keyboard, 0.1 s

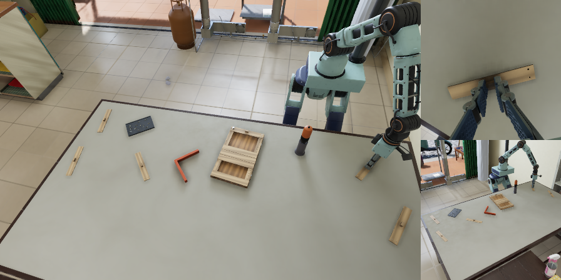R 645 999 578, 0 100 0, -75 0 -66, 17. Base. Camera 1025, -6 80 60, 100 8 0

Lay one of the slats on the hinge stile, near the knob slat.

> r2 x6
